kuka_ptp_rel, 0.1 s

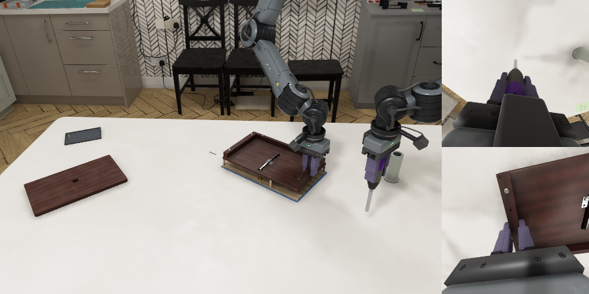R joints 17 22 -81 88 -45 -61 -69, 182 -43 60, 0 0 -100, 19 -98 0, 17. L joints -35 11 -9 121 -40 -84 -37, 196 183 178, 0 0 -100, -100 0 0, 35. Torso joints 659. Base. Camera 1006 594 812, -50 -68 -54, -79 62 -5

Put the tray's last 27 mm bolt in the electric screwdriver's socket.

R: GRIP(0.0)
L: GRIP(25.0)
